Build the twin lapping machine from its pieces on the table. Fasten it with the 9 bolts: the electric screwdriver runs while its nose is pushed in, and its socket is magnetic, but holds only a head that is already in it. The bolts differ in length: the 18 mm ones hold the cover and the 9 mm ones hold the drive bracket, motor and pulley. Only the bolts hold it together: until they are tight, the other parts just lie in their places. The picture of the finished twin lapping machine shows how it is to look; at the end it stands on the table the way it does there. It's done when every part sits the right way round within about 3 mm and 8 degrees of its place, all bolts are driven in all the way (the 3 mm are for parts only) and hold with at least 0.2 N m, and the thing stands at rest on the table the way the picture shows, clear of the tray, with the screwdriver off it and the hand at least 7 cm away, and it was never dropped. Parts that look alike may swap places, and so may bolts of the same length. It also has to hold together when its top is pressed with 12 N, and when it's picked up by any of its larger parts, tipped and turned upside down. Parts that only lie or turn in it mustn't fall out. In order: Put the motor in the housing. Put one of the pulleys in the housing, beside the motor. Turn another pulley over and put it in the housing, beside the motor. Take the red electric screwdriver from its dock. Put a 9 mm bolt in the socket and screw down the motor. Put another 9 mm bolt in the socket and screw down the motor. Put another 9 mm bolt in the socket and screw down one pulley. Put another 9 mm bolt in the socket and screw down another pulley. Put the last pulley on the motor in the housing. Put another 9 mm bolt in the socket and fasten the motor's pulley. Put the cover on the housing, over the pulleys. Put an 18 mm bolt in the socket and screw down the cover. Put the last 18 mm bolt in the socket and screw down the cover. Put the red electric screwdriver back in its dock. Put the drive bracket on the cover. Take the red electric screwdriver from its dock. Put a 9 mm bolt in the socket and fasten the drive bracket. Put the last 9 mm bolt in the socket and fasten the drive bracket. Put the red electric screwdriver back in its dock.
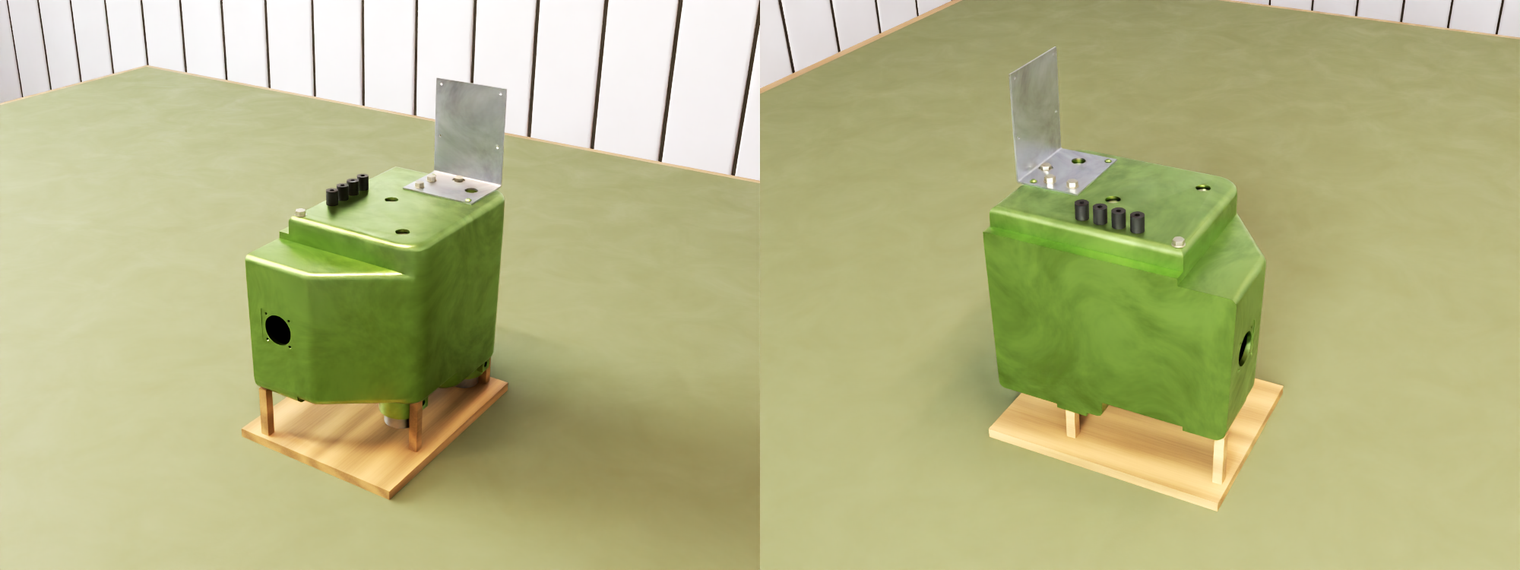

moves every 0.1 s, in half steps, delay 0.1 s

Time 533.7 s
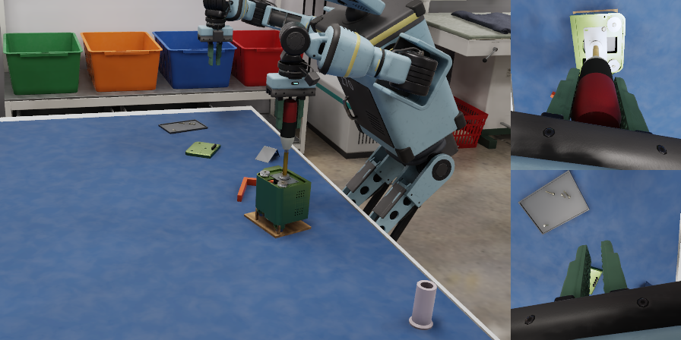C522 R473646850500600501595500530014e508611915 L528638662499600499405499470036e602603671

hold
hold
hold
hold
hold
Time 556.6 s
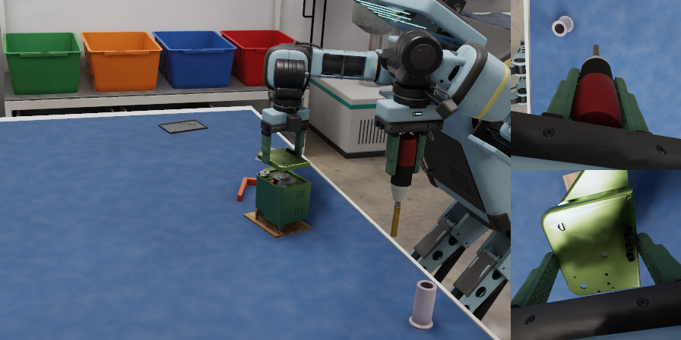C522 R525659662498600501583501556087e534614738 L572618546500600500405500470036e641597554

hold
hold
hold
hold
hold
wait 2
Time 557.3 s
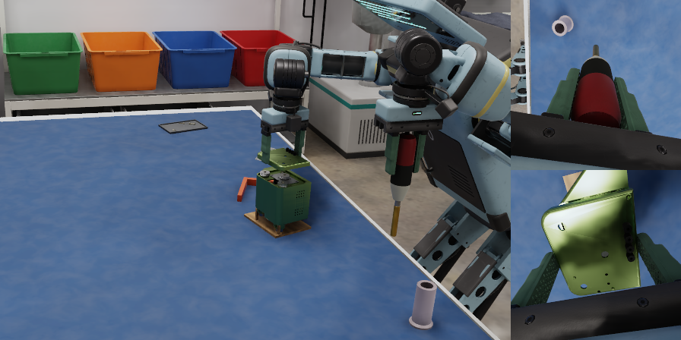C522 R525659662498600500583501556087e534614738 L572618547500600500405500470036e641597555

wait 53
R500500500
R500506500
R500512500
R502520499
R500526497
R500528497
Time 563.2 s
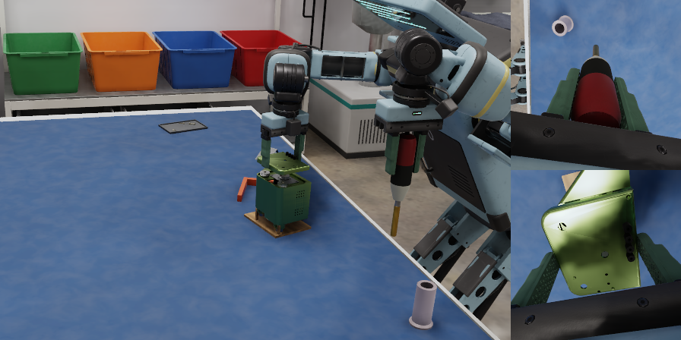C522 R525662662499600501583501556087e534615738 L572618547500600500405500470036e641597554

R500524500
R501518502
R501510502
R502506499
hold
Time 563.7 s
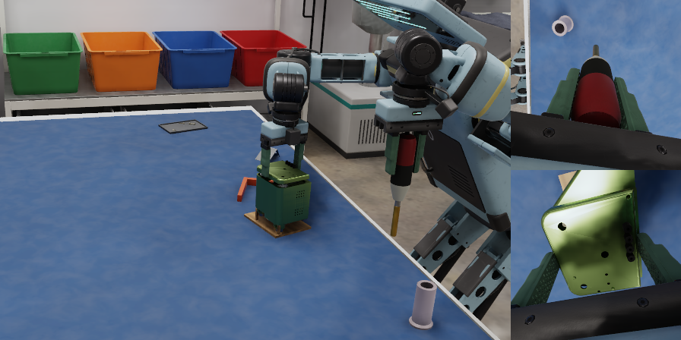C522 R525668661498600500583501556087e534619738 L572618547500600500405500470036e641597554

R500500500
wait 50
R500500500
R500502500
R502504499
R502506499
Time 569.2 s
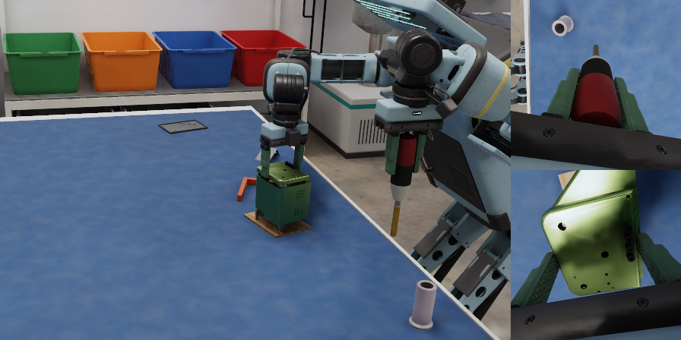C522 R525668661498600500583501556087e534619738 L572618547500600500405500470036e641597554

hold
R500504500
hold
R500502497
R500502497
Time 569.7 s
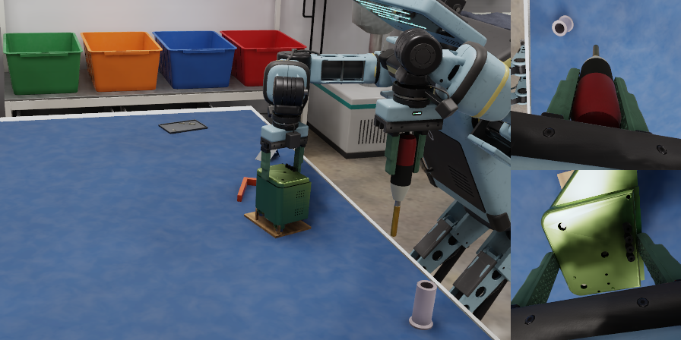C522 R525669661498600500583501556087e534620738 L572618547500600500405500470036e641597554

R500502500
R501502502
R501504502
R500506500
hold
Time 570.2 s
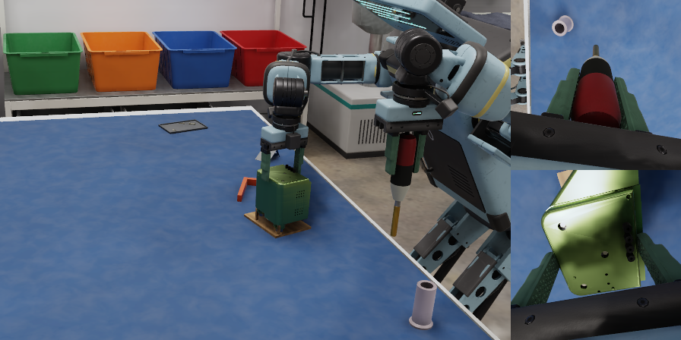C522 R525670661499600500583501556087e534620737 L572618547500600500405500470036e641597554

R500500500
hold
hold
hold
hold
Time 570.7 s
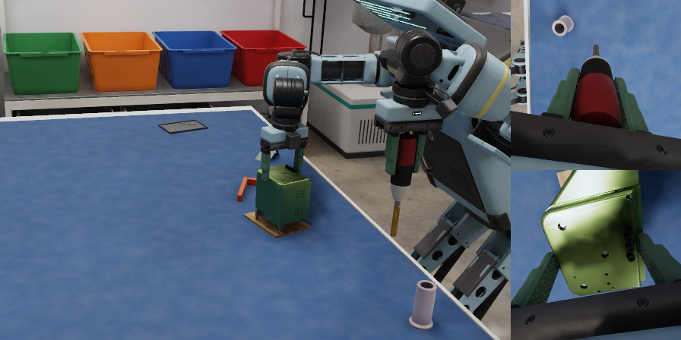C522 R525670661499600500583501556087e534620737 L572618547500600500405500470036e641597554

hold
hold
hold
hold
hold
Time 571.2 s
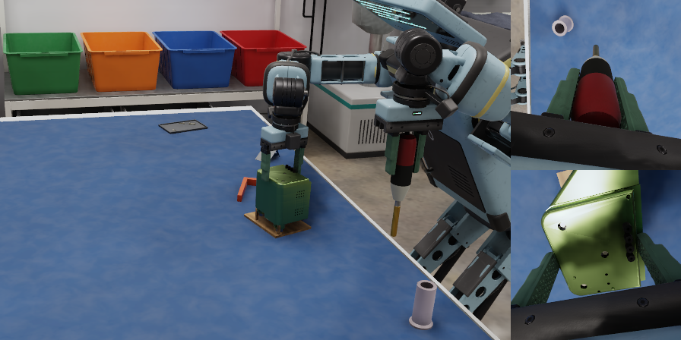C522 R525670661499600500583501556087e534620737 L572618547500600500405500470036e641597554

hold
hold
hold
hold
hold
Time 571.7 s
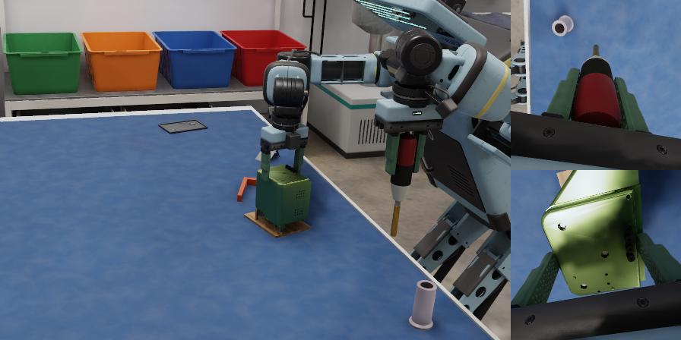C522 R525670661499600500583501556087e534620737 L572618547500600500405500470036e641597554

hold
hold
hold
hold
hold
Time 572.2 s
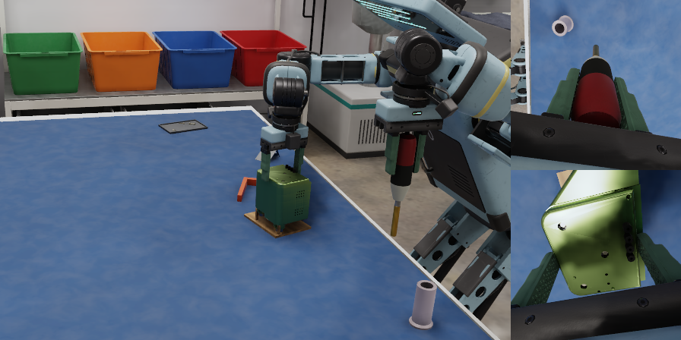C522 R525670661499600500583501556087e534620737 L572618547500600500405500470036e641597554

hold
hold
hold
hold
hold
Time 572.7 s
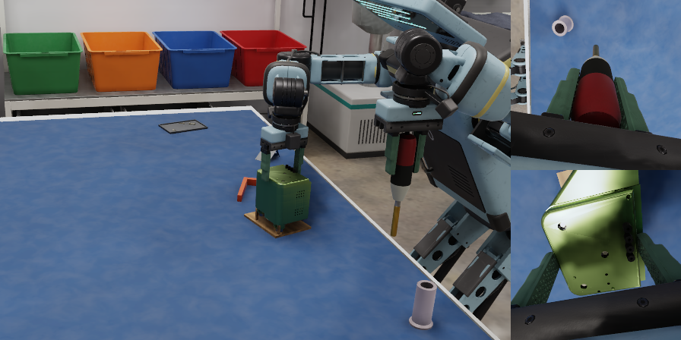C522 R525670661499600500583501556087e534620737 L572618547500600500405500470036e641597554

hold
hold
hold
hold
hold
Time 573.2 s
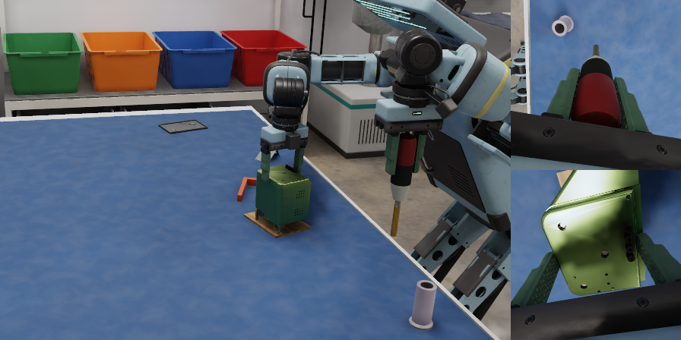C522 R525670661499600500583501556087e534620737 L572618547500600500405500470036e641597554

hold
hold
hold
hold
hold
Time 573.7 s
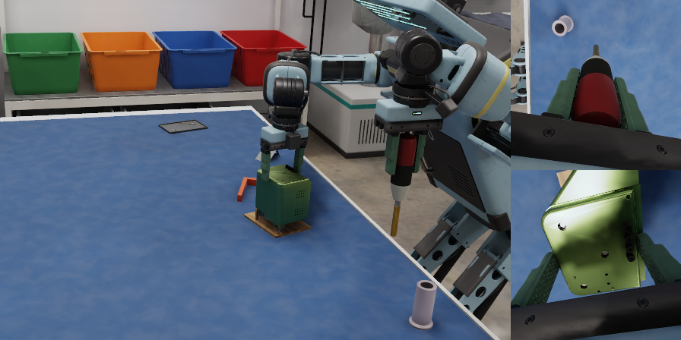C522 R525670661499600500583501556087e534620737 L572618547500600500405500470036e641597554

hold
hold
hold
hold
hold
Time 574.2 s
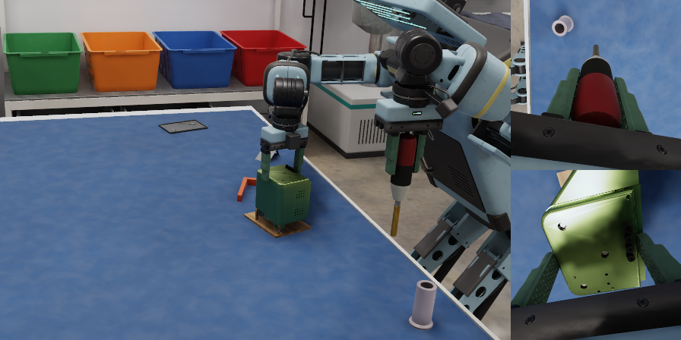C522 R525670661499600500583501556087e534620737 L572618547500600500405500470036e641597554

hold
hold
hold
hold
hold
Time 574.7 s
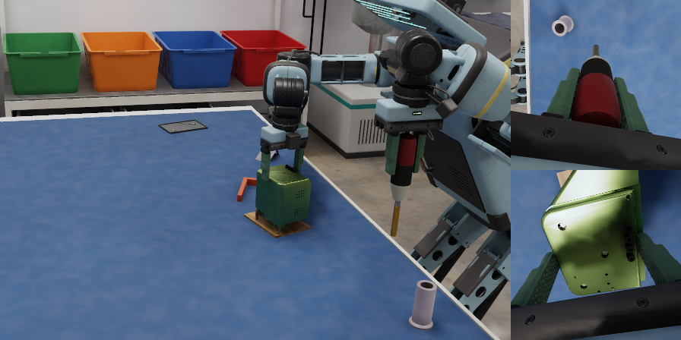C522 R525670661499600500583501556087e534620737 L572618547500600500405500470036e641597554

hold
hold
hold
hold
hold
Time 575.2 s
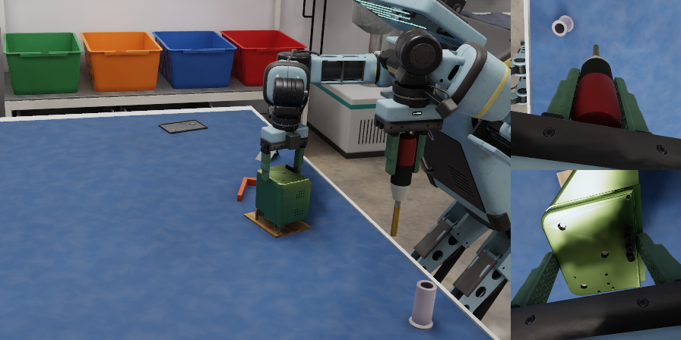C522 R525670661499600500583501556087e534620737 L572618547500600500405500470036e641597554

hold
hold
hold
hold
hold
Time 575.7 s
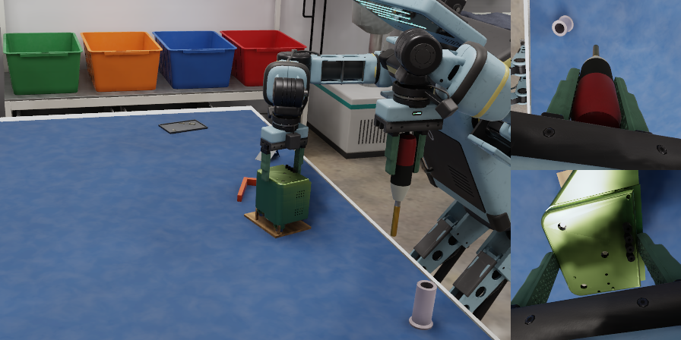C522 R525670661499600500583501556087e534620737 L572618547500600500405500470036e641597554

hold
hold
hold
hold
R498498501
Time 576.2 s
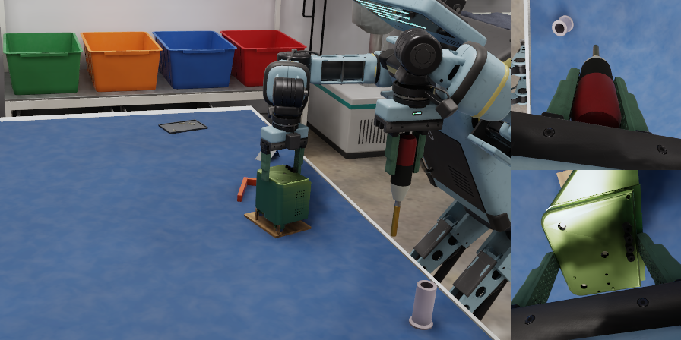C522 R525670661499600500583501556087e534620737 L572618547500600500405500470036e641597554

hold
R500496500
R501494502
hold
hold
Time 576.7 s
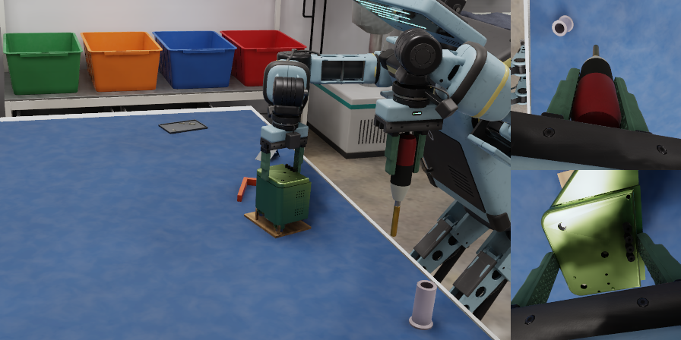C522 R525669661498600500583501556087e534620737 L572618546500600500405500470036e641597554

R500498500
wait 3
R502502499
R504506499
R504506499
hold
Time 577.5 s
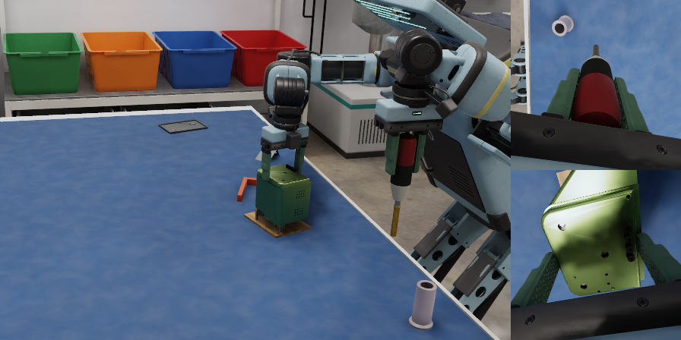C522 R525670661498600500583501556087e534620737 L572618546500600500405500470036e641597554

R500502500
R500504500
R500506500
R500500500
hold
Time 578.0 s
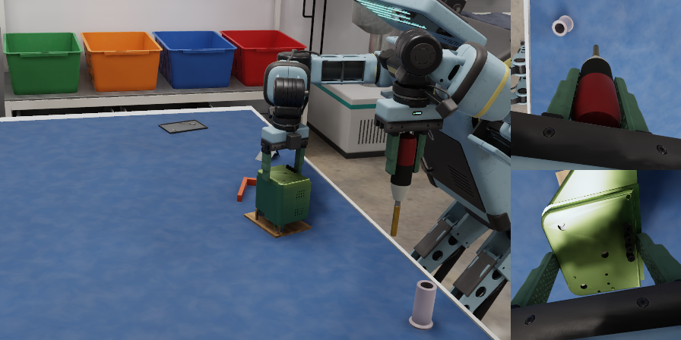C522 R525670661499600501583501556087e534620737 L572618547500600500405500470036e641597554

hold
hold
hold
hold
hold
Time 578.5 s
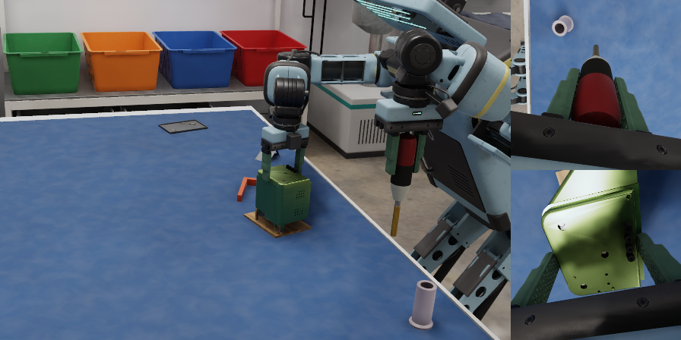C522 R525670660499600500583501556087e534620737 L572618547500600500405500470036e641597554

hold
hold
hold
hold
hold
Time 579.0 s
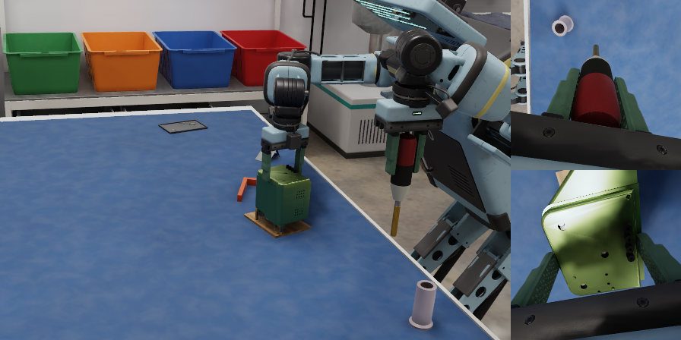C522 R525670661499600500583501556087e534620737 L572618547500600500405500470036e641597554

hold
hold
hold
hold
hold
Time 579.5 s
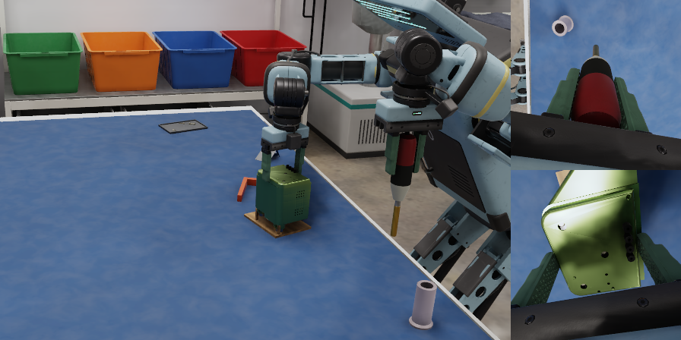C522 R525670661499600500583501556087e534620737 L572618547500600500405500470036e641597554

hold
hold
hold
hold
hold
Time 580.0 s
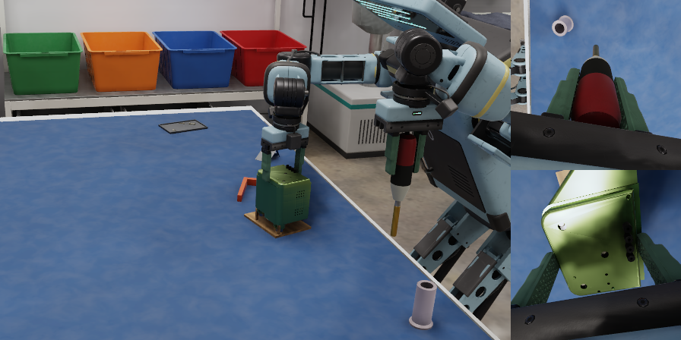C522 R525670661499600500583501556087e534620737 L572618547500600500405500470036e641597554

hold
hold
hold
hold
hold
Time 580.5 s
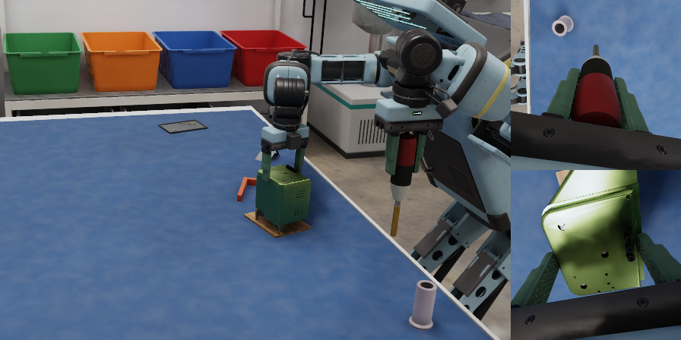C522 R525670661499600500583501556087e534620737 L572618547500600500405500470036e641597554

hold
hold
hold
hold
hold
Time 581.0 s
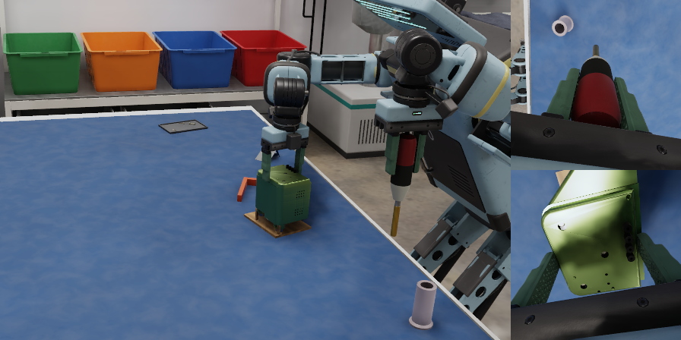C522 R525670661499600500583501556087e534620737 L572618547500600500405500470036e641597554

hold
hold
hold
hold
hold
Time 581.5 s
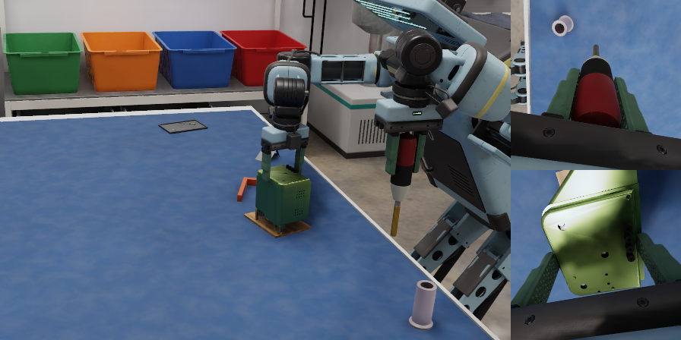C522 R525670661499600500583501556087e534620737 L572618547500600500405500470036e641597554

hold
hold
hold
hold
hold
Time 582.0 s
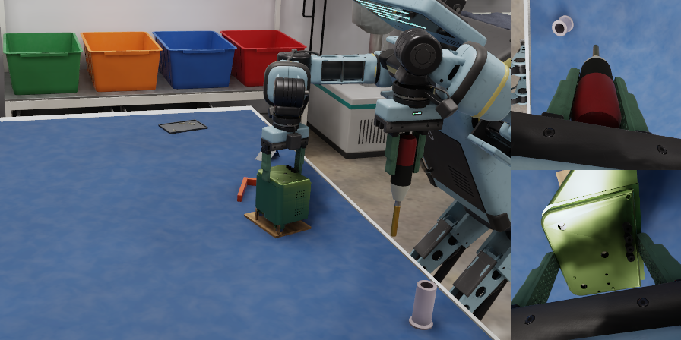C522 R525670661499600500583501556087e534620737 L572618547500600500405500470036e641597554

hold
hold
hold
hold
hold
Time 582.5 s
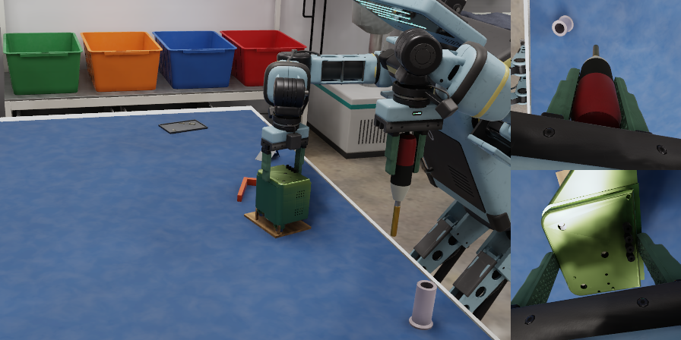C522 R525670661499600500583501556087e534620737 L572618547500600500405500470036e641597554

hold
hold
hold
hold
hold
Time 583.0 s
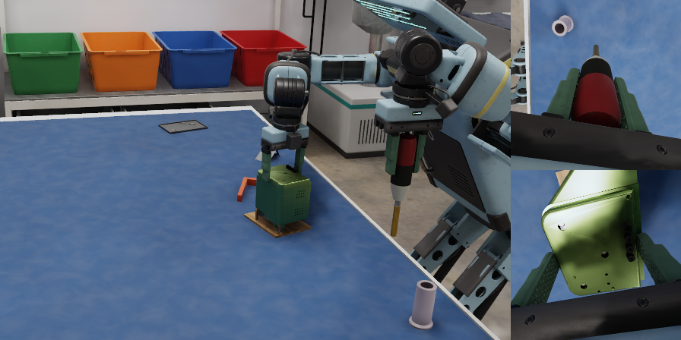C522 R525670661499600500583501556087e534620737 L572618547500600500405500470036e641597554

hold
hold
hold
R501498502
hold
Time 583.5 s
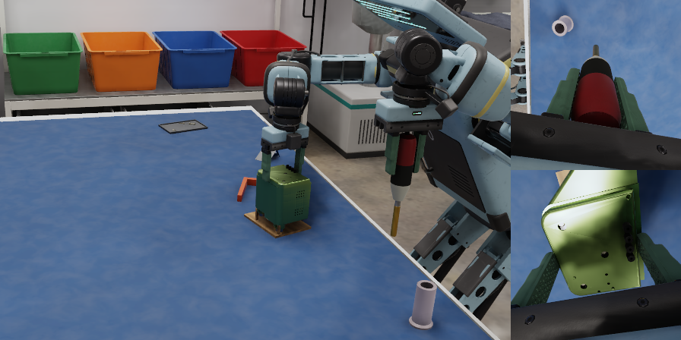C522 R525670661499600500583501556087e534620737 L572618547500600500405500470036e641597554

R498496501
R500494500
hold
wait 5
R498500501
R497504502
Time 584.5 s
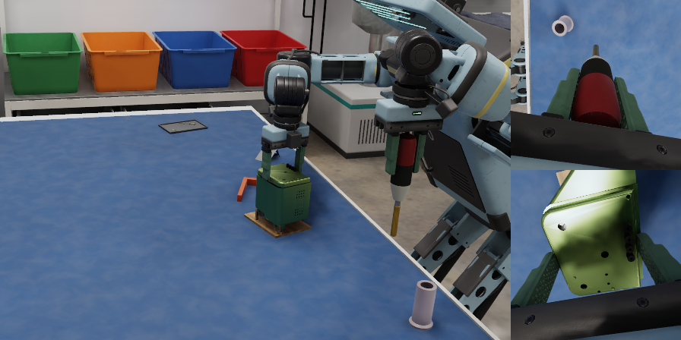C522 R526669661498600500583501556087e534620737 L572618547500600500405500470036e641597554

hold
hold
R500500500
R500502500
R500504500
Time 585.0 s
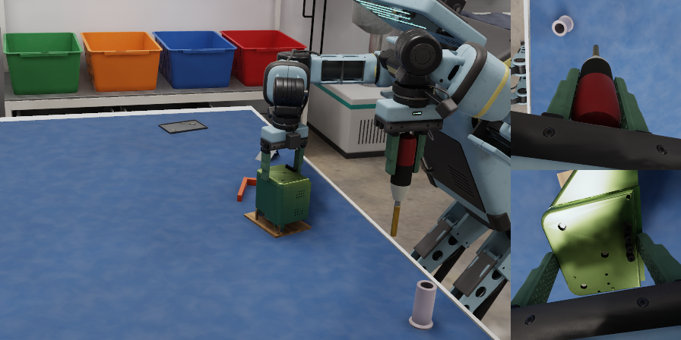C522 R525670661498600500583501556087e534620737 L572618547500600500405500470036e641597554

R501506502
R501508502
R500500500
hold
hold
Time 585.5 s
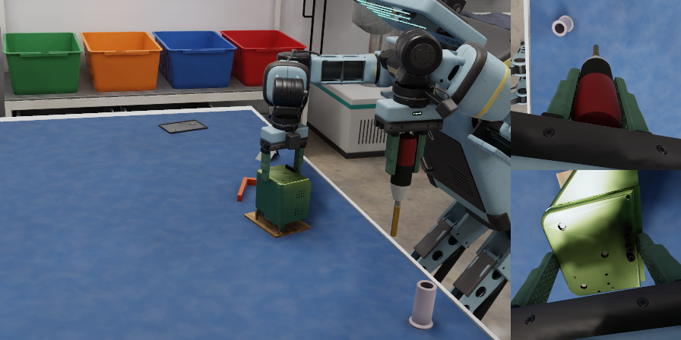C522 R525670661499600501583501556087e534620737 L572618546500600500405500470036e641597554

hold
hold
hold
hold
hold
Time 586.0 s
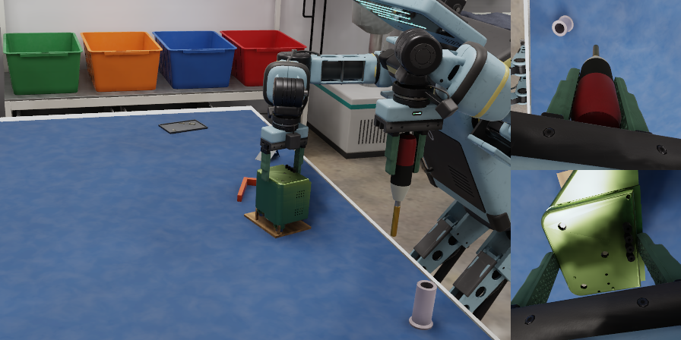C522 R525670661499600500583501556087e534620737 L572618546500600500405500470036e641597554

hold
hold
hold
hold
hold
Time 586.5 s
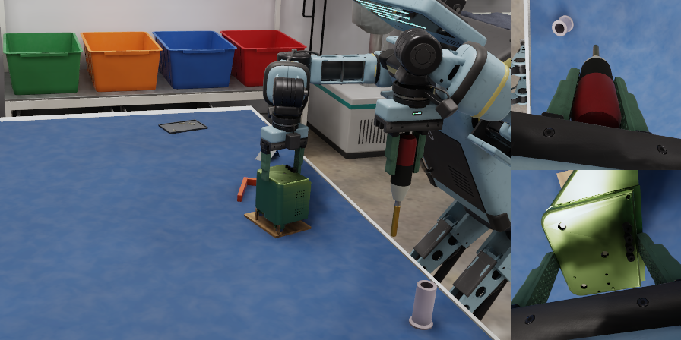C522 R525670661499600500583501556087e534620737 L572618546500600500405500470036e641597554

hold
hold
hold
hold
hold
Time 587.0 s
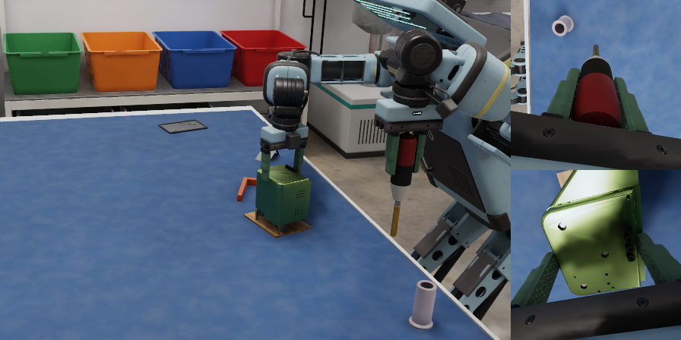C522 R525670661499600500583501556087e534620737 L572618547500600500405500470036e641597554

hold
hold
hold
hold
hold
